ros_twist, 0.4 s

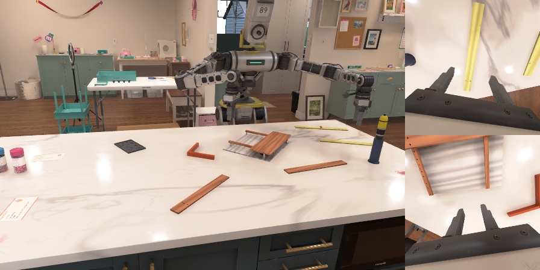R 409 -246 140, 0 0 -100, 75 -66 0, 38. L 548 401 125, 0 0 -100, -86 51 0, 80. Base. Camera 1767 -745 559, -91 23 -34, 24 97 2

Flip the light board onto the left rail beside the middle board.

right_twist: {linear: {x: -0.014, y: -0.026, z: 0.005}, angular: {x: 0.00, y: 0.00, z: -0.18}}
right_gripper: {position: 0.038}
left_twist: {linear: {x: 0.014, y: 0.014, z: -0.004}, angular: {x: -0.02, y: 0.01, z: 0.17}}
left_gripper: {position: 0.080}
cmd_vel: {linear: {x: 0.000, y: 0.000}, angular: {z: 0.000}}
